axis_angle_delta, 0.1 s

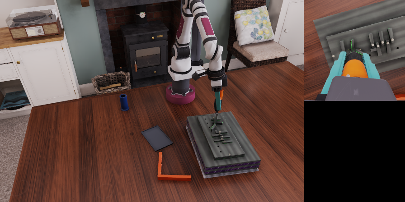R 376 36 958, 8 16 -98, 89 -46 0, 30. Camera 1127 -416 1604, -79 17 -59, 25 97 -5

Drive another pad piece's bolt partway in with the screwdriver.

position: 0.0 0.0 -0.3; rotation: -0.17 -0.71 0.69 0.1; gripper: 0.0
